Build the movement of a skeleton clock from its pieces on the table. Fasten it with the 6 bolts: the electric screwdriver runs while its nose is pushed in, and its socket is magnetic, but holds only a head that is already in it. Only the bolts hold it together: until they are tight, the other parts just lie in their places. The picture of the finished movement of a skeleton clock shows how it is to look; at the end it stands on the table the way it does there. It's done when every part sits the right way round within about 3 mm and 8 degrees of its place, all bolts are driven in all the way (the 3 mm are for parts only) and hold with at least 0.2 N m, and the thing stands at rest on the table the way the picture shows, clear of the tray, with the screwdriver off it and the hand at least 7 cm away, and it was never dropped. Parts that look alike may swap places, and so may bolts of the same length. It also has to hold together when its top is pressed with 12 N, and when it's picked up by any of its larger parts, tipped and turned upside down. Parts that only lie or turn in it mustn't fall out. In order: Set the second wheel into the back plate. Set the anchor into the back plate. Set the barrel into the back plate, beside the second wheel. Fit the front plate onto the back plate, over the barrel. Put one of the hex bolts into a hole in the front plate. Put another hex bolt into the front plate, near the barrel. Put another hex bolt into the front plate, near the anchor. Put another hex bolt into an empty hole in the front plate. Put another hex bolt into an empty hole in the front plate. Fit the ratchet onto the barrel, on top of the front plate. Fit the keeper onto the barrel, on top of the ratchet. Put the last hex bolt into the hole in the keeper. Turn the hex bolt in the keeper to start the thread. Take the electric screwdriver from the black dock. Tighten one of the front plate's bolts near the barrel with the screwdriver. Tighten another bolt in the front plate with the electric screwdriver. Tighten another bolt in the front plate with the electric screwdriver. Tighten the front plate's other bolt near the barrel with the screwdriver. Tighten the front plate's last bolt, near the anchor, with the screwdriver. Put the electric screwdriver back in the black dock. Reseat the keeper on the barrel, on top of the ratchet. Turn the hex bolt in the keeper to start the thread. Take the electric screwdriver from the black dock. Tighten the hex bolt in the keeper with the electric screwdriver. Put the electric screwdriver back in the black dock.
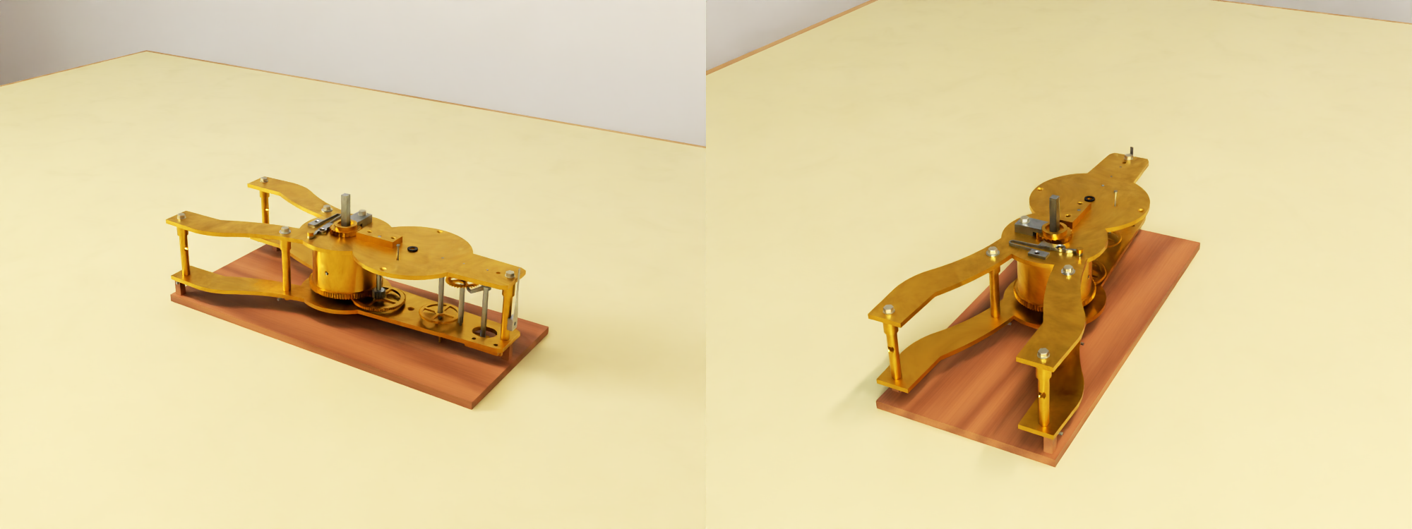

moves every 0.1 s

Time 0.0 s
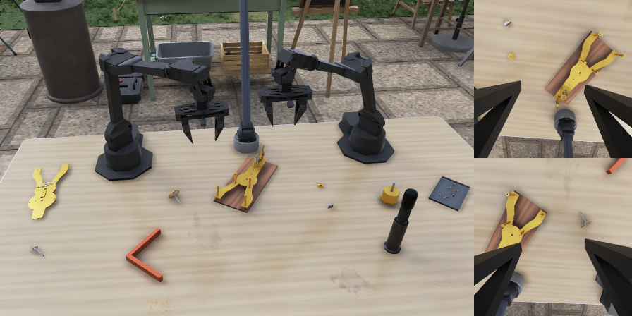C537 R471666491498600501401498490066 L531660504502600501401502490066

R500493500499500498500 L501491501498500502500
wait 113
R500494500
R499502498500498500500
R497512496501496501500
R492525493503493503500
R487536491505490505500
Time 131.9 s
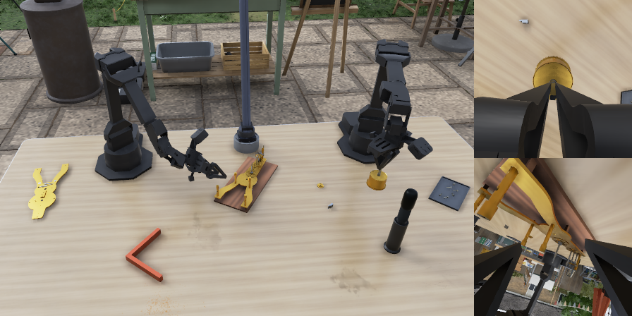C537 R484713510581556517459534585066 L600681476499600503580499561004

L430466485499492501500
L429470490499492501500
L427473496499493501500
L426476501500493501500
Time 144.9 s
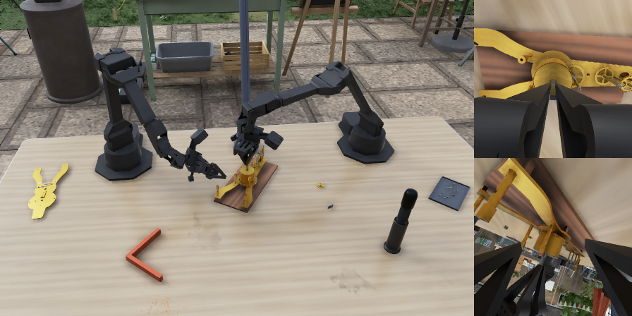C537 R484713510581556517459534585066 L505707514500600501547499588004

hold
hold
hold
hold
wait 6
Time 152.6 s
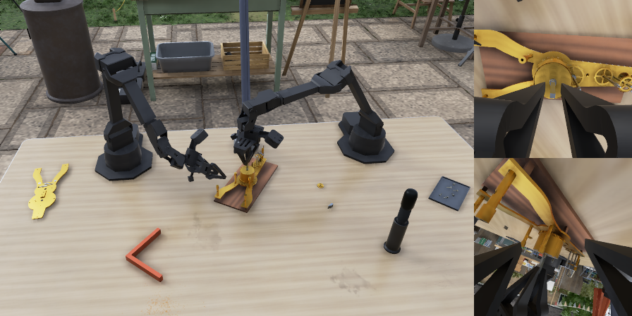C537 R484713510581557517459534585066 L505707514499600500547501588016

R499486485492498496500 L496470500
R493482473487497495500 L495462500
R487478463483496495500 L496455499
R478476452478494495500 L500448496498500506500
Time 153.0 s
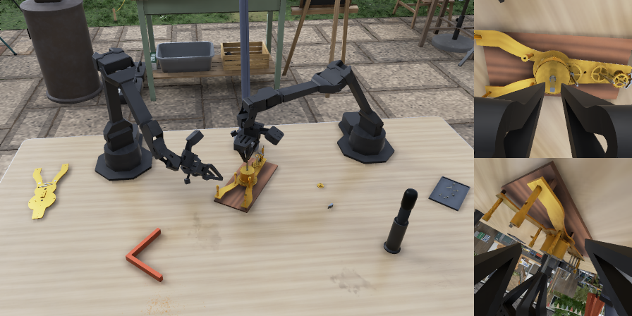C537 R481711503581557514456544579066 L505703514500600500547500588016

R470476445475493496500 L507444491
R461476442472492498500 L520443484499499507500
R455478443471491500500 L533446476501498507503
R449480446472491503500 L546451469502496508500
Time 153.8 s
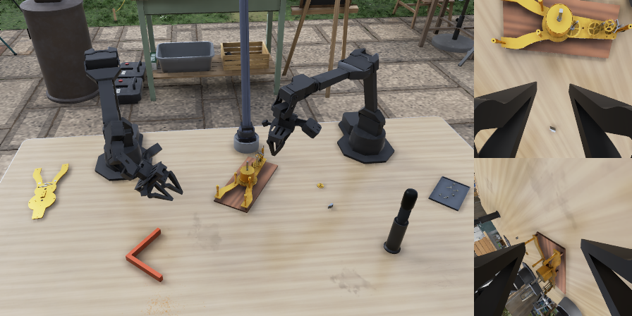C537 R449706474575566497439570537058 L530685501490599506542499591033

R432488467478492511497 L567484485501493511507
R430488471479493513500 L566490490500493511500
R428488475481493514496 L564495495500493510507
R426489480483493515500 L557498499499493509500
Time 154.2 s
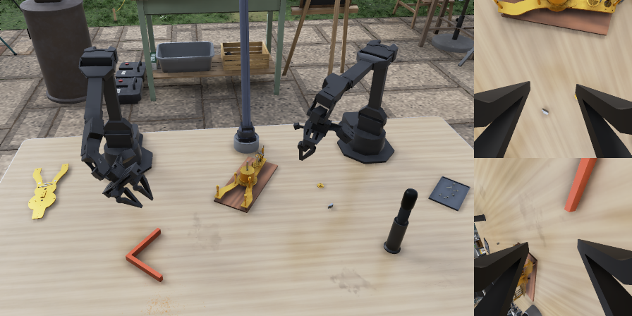C537 R430706467567574491429567520051 L548685498482598508536499593048

R425490484485493516497 L548500502499493508506
R424491489487494516500 L536499504498494507500
R424491493488494517496 L525497504498496506500
R423491499490495517500 L514495503
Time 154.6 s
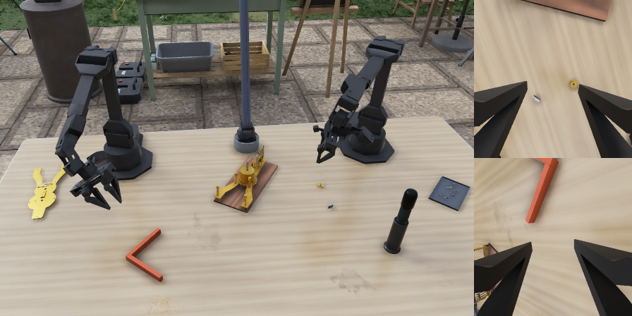C537 R403706464553584486416554506044 L562688498476597507530501595054

R423492503492495517497
R423492509494495518500
R424492513495495518496
R426492518497495518500
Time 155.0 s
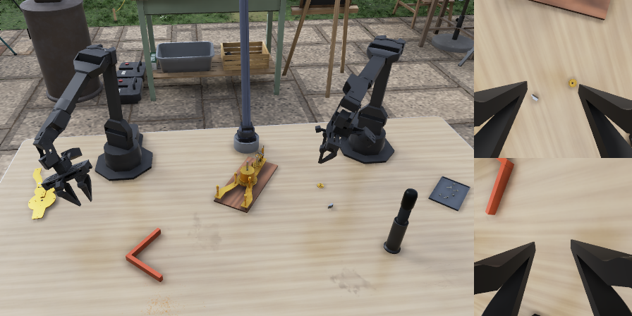C537 R383706468540591485408540499037 L563689499475597507529500596054

R427492522498496517500
R428492527500496517500
R429492531501496517500
R431495535503496516500
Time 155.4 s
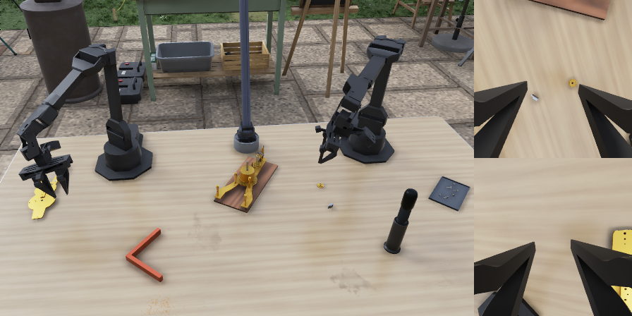C537 R359707478523597490403523494037 L563689499475597507529500596054

R434499539505496515503
R439503543507497513500
R444508546508497511496
R452512542507497510500
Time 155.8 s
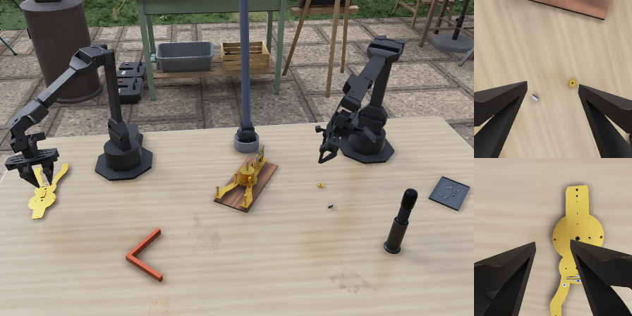C537 R340709492511599499401511491036 L563689499475597507529500596054

R461515537506497508500
R474520527505498506500
R484523517
R492523508
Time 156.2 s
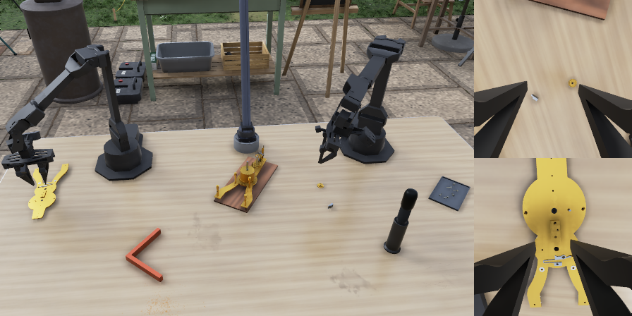C537 R333715500505600504401506490036 L563689499475597507529500596054

R497519504500499501500
R499512502
R499506501
hold
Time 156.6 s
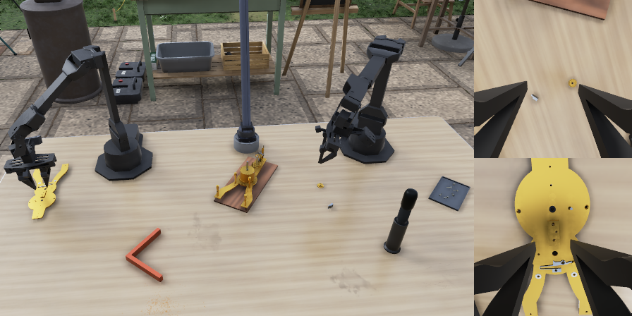C537 R332720501505600504401505489036 L563689499475597507529500596054

hold
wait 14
R499502499
R499504498
R500506498
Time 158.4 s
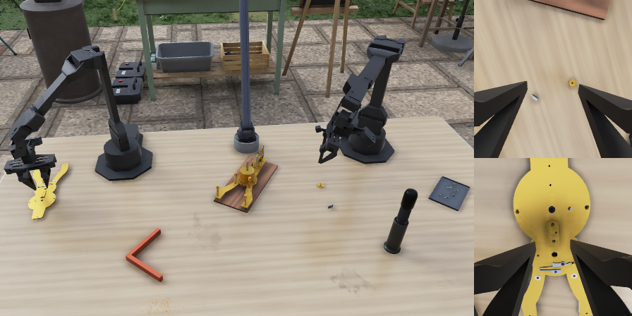C537 R332721501505600504401505489036 L563689499475597507529500596054

R500505498
R500504498
R500503498
R500502498501500500500
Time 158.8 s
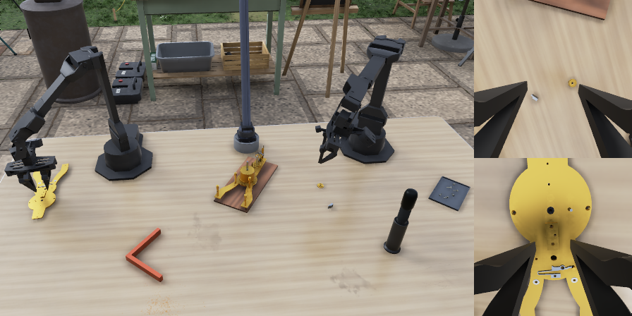C537 R332723501505600504401505489036 L563689499475597507529500596054

R501501498
hold
L500490499
hold
R499498498
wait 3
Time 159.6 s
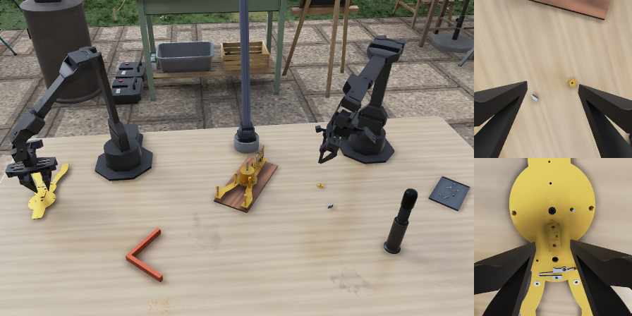C537 R332724501506600505401506489036 L563689499475597507529500596054

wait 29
R498501498
R498504498
R498506498
R498506499
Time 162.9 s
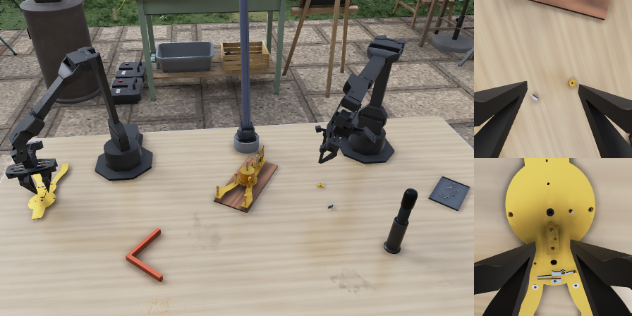C537 R332725501505600505401506489036 L563689499475597507529500596054

R499504500
R500503500
R500502500
hold
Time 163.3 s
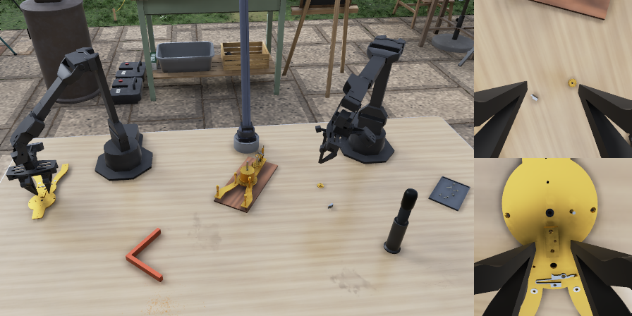C537 R332726501505600505401506489036 L563688499475597507529500596054

R499500499
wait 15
R499499499499500501500
R497496498498500502500
R496493497
R496493497498500503500
R496493497498500503464
hold
hold
hold
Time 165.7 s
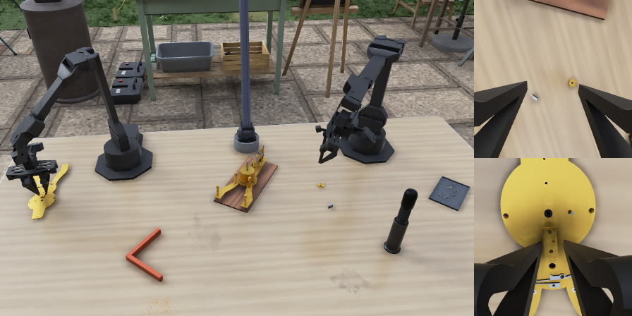C537 R332726501504600505401505489018 L563688499475597507529500596054

hold
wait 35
R495490497 L499492499499499502500
R493484495497500503500 L497497500501496502500
R492477494497500504500 L494500502505491503500
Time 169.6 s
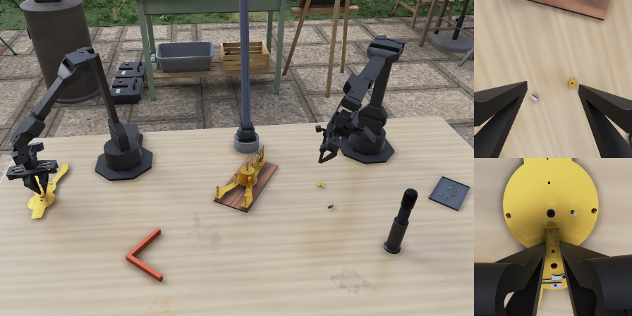C537 R332726501505600505401505489013 L563688499475597507529500596054

R491469492 L491503504509486504500
R492463488497498505500 L489506506513481505500
R497459482497495505500 L487506508516477506500
R503456472497490505500 L485506509519474506500
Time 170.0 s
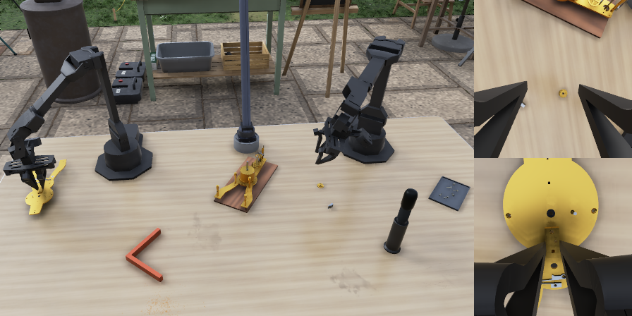C537 R332720500505600505401505488013 L560691501469594514511489599054

R511453460496485505500 L484505509521472506500
R518454450496480504500 L483505509523471505500
R525458443497477503500 L483504508523470505500
R531462441498475502500 L483503507524471504500
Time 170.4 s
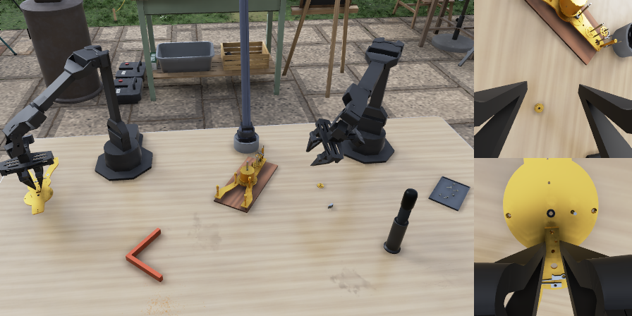C537 R337711490503600505404504473013 L556693504460589524485468594054

R537464441497475502500 L483501505524471504500
R541467444497475502500 L484500504525472503500
R545469447497475502500 L484499503526472503500
R549470450497475502500 L485499502526472502505
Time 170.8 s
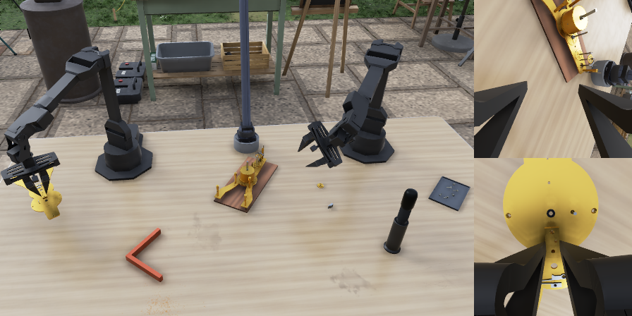C537 R351701471501600505416504446013 L550695507448578534457442569054

R553471453497475502500 L485498501526473502500
R557472457497475502500 L485497499527473502500
R560473461496475501500 L486496498527474502500
R563474465496475501500 L486496497528474501500
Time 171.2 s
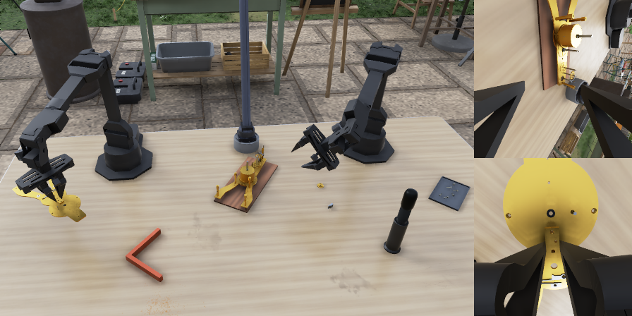C537 R368695459499600505433503425013 L545695508437567539442426534059

R564475469496476501500 L487495495528475501500
R567476473496476500500 L488495494529475501500
R569476477496477500500 L489495492529475501505
R571477482496477500500 L489494491529476501503
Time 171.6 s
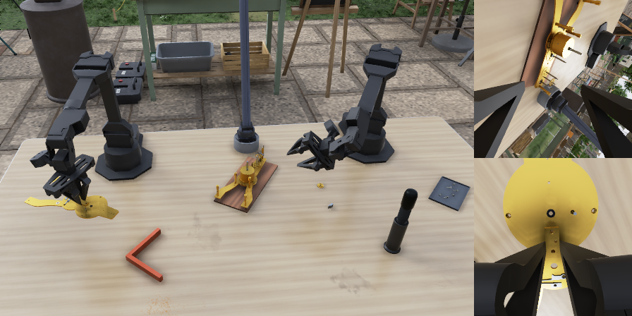C537 R386691452498600504452503412013 L542695507428557540437422497059

R572478486496477500500 L489494489530477501500
R573478491496477500500 L490494488530478501500
R573480495496477500500 L492494487529479501500
R573480499496477499500 L494494487527480501503
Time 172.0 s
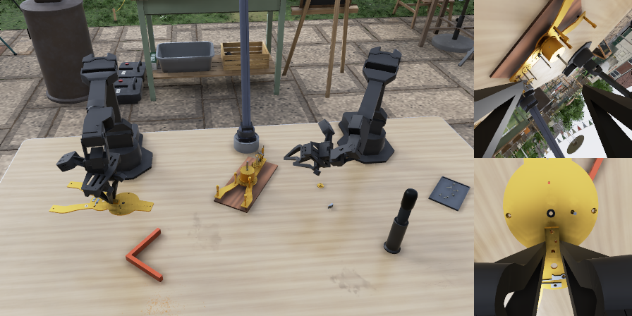C537 R411687449497600503478502403013 L538694504418543537444432453062

R573481503496477499500 L495494488524483501500
R572481508496478499500 L496494489520486502504
R572481513496478498500 L497495491514490502500
R571482518496478498500 L498495493509493502500
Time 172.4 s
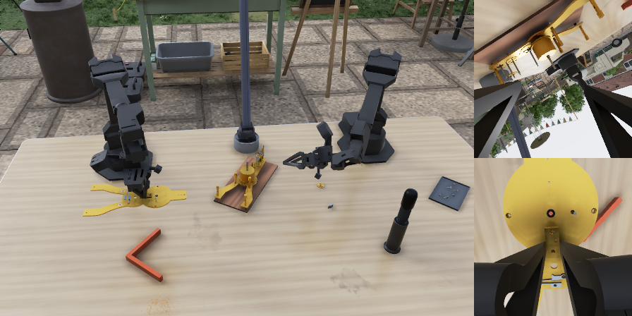C537 R433685452496600502502502400013 L536694501412535533453446430066

R570483521496478498500 L499495495505496501500
R569484525496478498500
R568484529497479498500
R566485532497479497500
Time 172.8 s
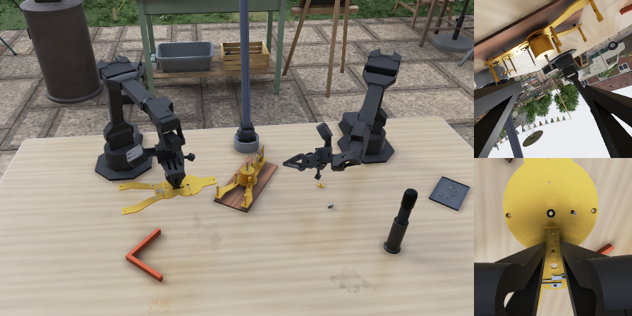C537 R455684460496600500525501403013 L536694501411533532455450426066

R564485535497479497500
R562486538497479497500
R560487542497479497500
R558488546497479497500
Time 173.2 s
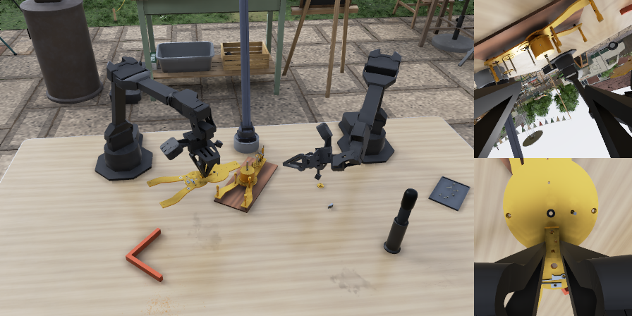C537 R473683472497600499546501411013 L536694501411533532455450426066

R556488549497479496500
R553489551497480496500
R550491553497480496500
R548493555498480496500
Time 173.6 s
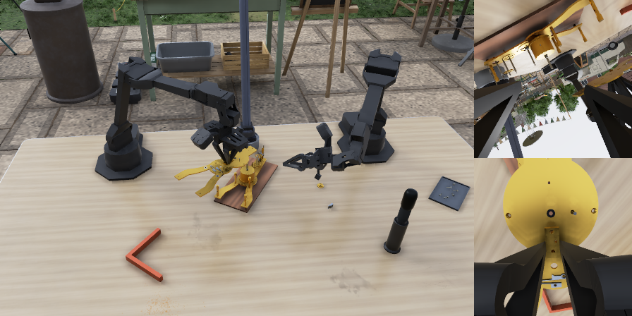C537 R488684486497600498562500421013 L536694501411533532455450426066

R546495557498480496500
R543497558498481496500
R538499557498482495500
R532503552498484496500
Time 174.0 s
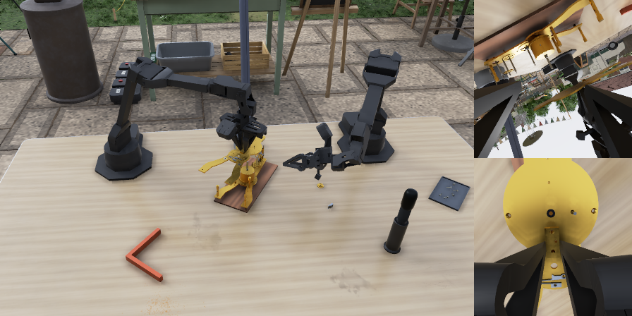C537 R502687506498600498578500438013 L536694501411533532455450426066

R523508543499487497500
R516514530499490497500
R509518517
R505520507499497498500
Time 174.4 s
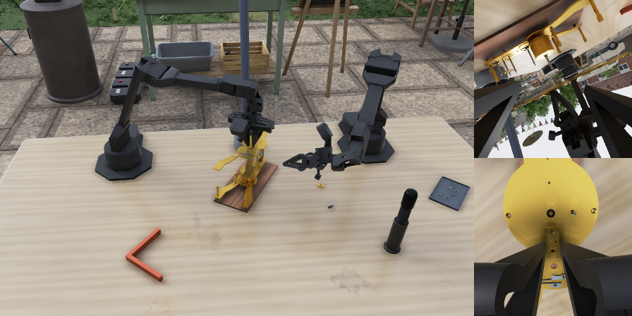C537 R508693518499600497585499448013 L536694501411533532455450426066

R503516502
R502509500
hold
R502496500
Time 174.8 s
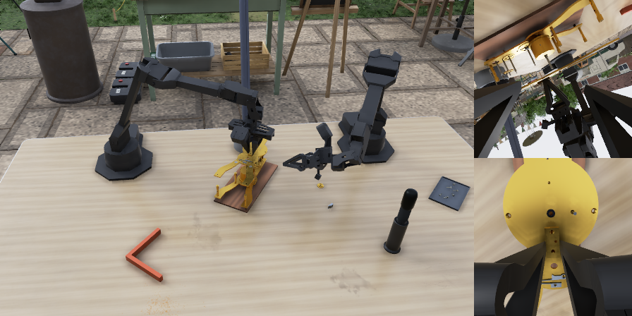C537 R508700519499600497586500449013 L536694501411533532455450426066

hold
hold
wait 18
R503490500
hold
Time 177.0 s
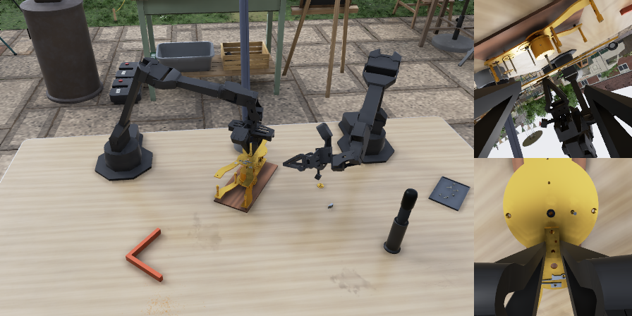C537 R508700519498600497586500449013 L536694501411533532455450426066

R504490499
hold
R504489497
R504488496
hold
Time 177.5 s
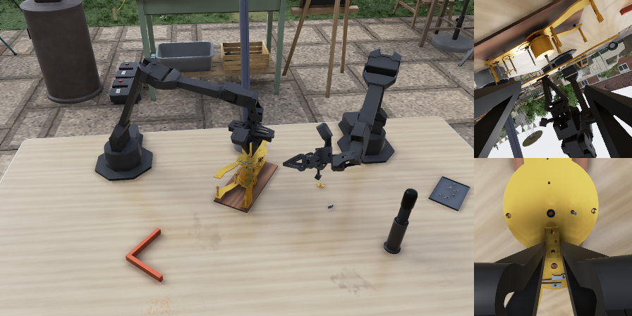C537 R507701519498600497586501449013 L536694501411533532455450426066

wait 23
R505488497
hold
hold
hold
hold
R505487498
hold
hold
hold
hold
hold
hold
hold
hold
hold
hold
hold
hold
hold
hold
hold
hold
hold
hold
hold
hold
hold
R503489499
R502490500
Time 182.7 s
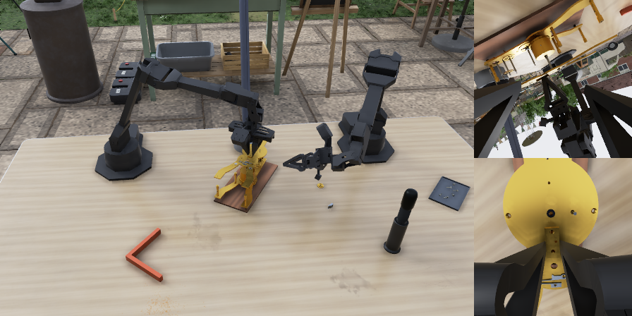C537 R508701518498600497586501449013 L536694501411533532455450426066

R502491499
R501491498
R502490498
R502490499
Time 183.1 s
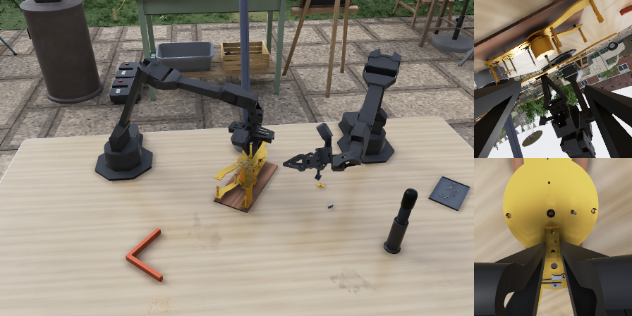C537 R508702518498600497586500449013 L536694501411533532455450426066

hold
hold
hold
hold
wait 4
